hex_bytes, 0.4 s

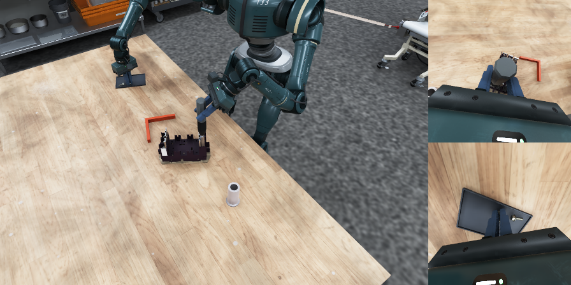R -429 879 1194, 0 100 0, -68 0 -73, 5. L -50 651 711, -71 68 -17, -22 1 98, 29. Base. Camera 1654, 0 75 67, 100 0 0

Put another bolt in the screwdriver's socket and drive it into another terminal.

800800800800800800FF37EC804804800800800FFA800800800
